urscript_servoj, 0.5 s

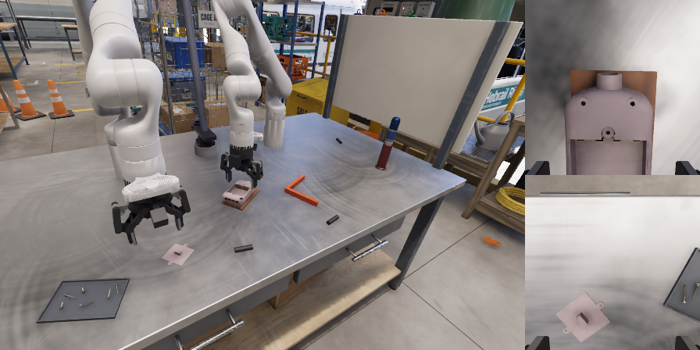R joints 4 37 7 85 -5 58 4, 580 -331 142, 0 0 -100, 0 -100 0, 85. L joints 71 44 38 100 -34 48 38, 382 -20 66, 0 1 -100, 82 57 1, 85. Camera 1053 -381 554, -71 47 -52, 52 85 6
servoj([0.0690, 0.6530, 0.1233, 1.4897, -0.0886, 1.0072, 0.0761]) # right
rq_move(0) # right
servoj([1.2414, 0.7660, 0.6564, 1.7473, -0.5988, 0.8403, 0.6626]) # left
rq_move(0) # left

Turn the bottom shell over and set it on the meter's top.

servoj([1.2314, 0.8104, 0.6370, 1.7518, -0.6434, 0.7983, 0.6913]) # left
